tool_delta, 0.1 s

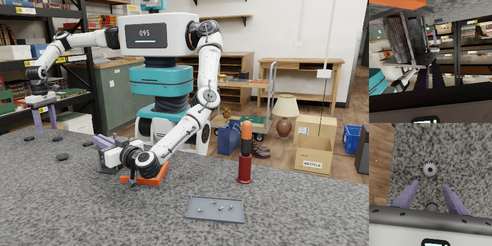R -648 396 1135, 0 100 0, -29 0 -96, 70. L -306 332 831, -74 -6 67, -67 0 -75, 8. Base. Camera 451, -1 32 95, 100 3 0

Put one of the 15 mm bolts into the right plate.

R500500500500500500500 L501500501500500500492 B500500500
